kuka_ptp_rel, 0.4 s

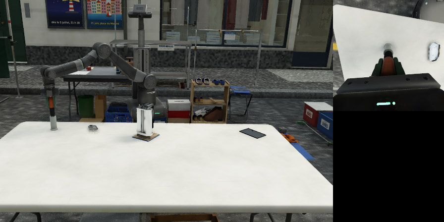R joints 68 62 40 0 78 111, 257 -672 924, 0 2 -100, 0 100 2, 29. Torso joints 445. Base. Camera 2268 -432 1518, -92 25 -31, 25 97 2

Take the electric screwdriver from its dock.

PTP_REL {A1 -0.01, A2 -1.99, A3 -1.99, A4 -0.01, A5 3.95, A6 0.03}
GRIP(0.4)
